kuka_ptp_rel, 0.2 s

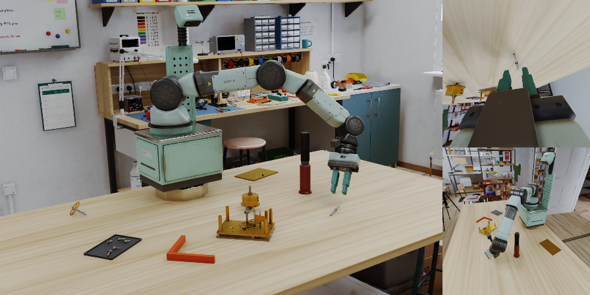R joints -50 76 -1 56 -34 66 -51, 473 338 62, 27 -49 -83, 87 49 0, 26. Camera 1736 -912 624, -82 52 -23, 54 84 -4

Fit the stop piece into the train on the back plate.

PTP_REL {A1 -0.13, A2 -0.03, A3 -0.14, A4 0.19, A5 -0.14, A6 -0.21, A7 0.29}
